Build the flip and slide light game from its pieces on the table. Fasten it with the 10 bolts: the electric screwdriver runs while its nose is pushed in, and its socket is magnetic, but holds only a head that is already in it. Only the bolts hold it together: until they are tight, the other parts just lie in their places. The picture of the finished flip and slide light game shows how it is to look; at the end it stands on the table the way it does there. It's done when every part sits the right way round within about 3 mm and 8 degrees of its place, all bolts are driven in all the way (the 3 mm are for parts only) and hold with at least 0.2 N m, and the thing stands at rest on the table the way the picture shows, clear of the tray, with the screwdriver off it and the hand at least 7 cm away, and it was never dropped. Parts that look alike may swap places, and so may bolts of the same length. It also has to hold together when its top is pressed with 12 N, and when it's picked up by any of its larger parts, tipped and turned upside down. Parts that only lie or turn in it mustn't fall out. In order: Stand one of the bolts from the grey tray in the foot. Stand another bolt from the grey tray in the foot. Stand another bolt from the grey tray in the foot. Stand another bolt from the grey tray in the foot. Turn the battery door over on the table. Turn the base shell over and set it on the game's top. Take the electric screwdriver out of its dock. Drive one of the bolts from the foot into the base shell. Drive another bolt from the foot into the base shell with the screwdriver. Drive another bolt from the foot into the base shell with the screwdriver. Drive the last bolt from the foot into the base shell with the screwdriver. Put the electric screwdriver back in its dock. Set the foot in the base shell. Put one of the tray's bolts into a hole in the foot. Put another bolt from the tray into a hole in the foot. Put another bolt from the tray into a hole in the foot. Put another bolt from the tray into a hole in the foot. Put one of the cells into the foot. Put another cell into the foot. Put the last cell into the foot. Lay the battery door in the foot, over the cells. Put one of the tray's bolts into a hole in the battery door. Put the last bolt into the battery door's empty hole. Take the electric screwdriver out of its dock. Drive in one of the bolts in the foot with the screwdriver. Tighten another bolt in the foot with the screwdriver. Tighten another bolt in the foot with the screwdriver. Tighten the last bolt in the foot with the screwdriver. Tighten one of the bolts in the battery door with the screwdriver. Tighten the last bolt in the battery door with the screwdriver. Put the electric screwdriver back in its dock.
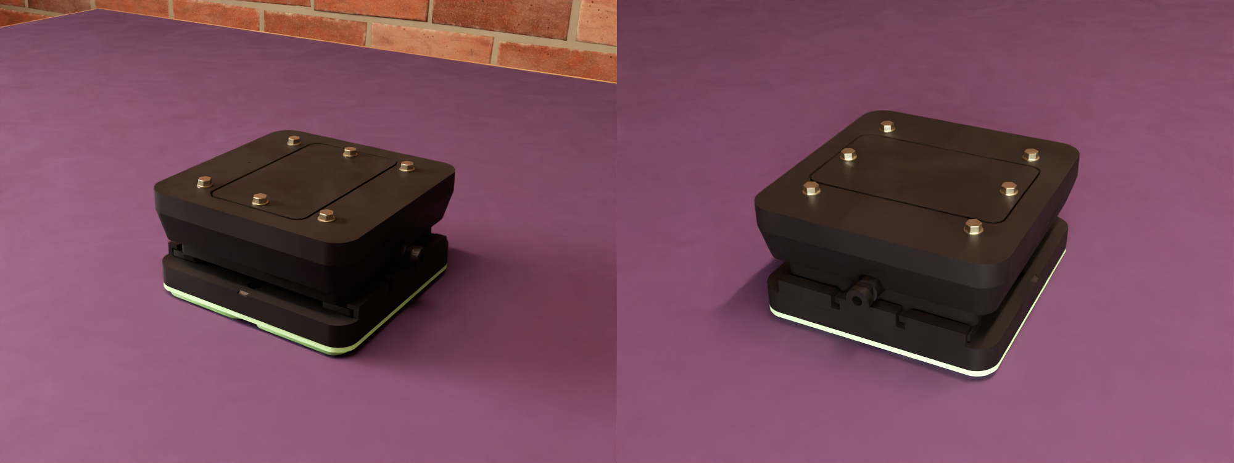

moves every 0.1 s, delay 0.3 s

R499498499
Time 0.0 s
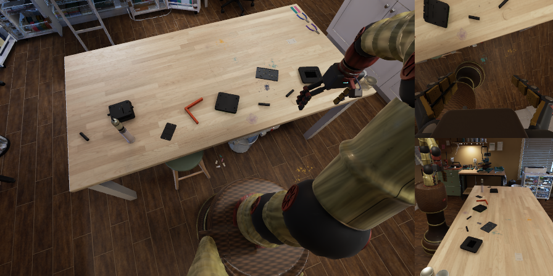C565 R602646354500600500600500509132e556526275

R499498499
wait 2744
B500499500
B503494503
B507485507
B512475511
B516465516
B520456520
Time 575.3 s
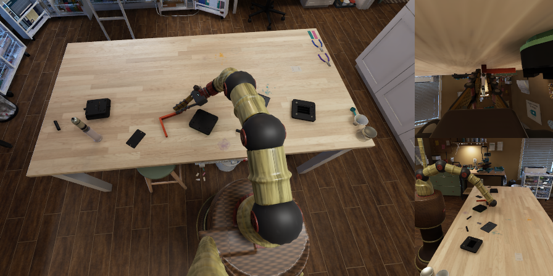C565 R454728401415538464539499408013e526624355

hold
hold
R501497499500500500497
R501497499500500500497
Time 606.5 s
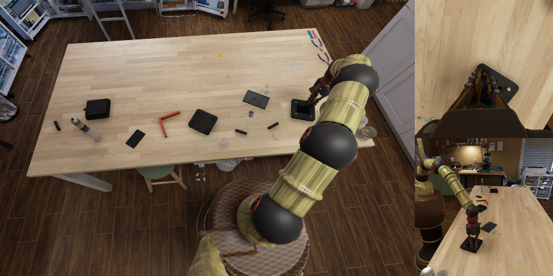C565 R651726411507600501538498408013e598598336

R469484491500497500540
R456487488500495500540
R448491486500494500540
R445495485499494501540
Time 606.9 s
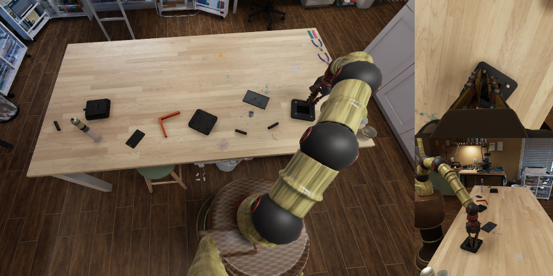C565 R648723410507600502539499408013e596594335

R445497486499495501540
R445498485499495501540
R446498485499494501500
R447498485499494502500
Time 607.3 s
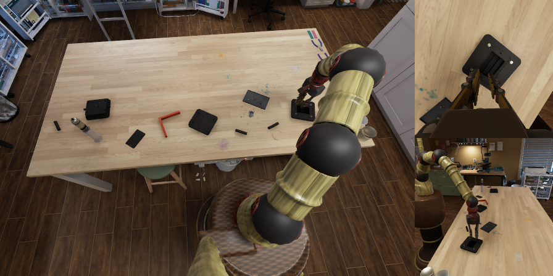C565 R626719405507600502547499412032e584580332

R447499486500494502500
R446498486500494501500
R446497486499494501500e472492495
R445497485499495501500
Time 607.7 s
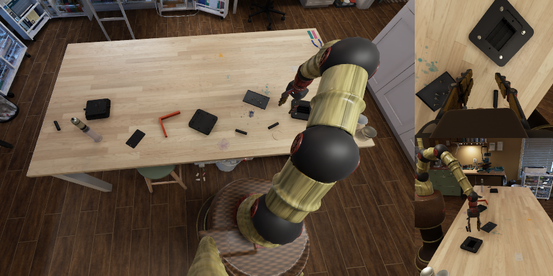C565 R605719399506600502554499416068e573573330

R445499484499495502500
R446497486500494501500
R446498486499494501500
R446497486499494501500
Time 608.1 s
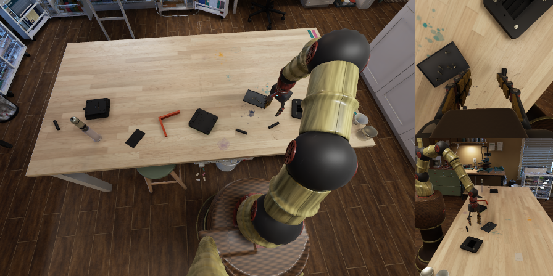C565 R582718393505600502561498420067e561566327

R446497487500494502500
R447499486500494502500
R447500485499495502500
R446500486499495501500
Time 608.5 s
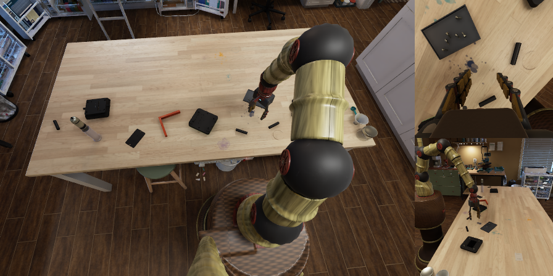C565 R563717389505600502566498425067e553563325

R445499487500494501500
R445499486500494502500
R445498484499494502500
R446498485499494502500
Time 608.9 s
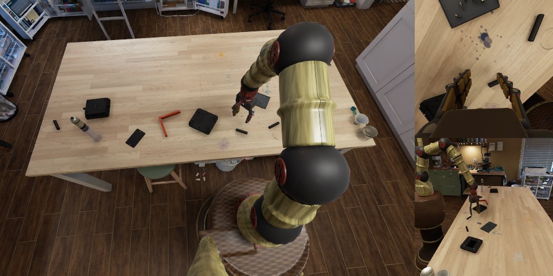C565 R541717384504600501572498431067e541561323

R447498486499494501500
R448499486499495501500
R448499486499495502500
R448498485500494502500
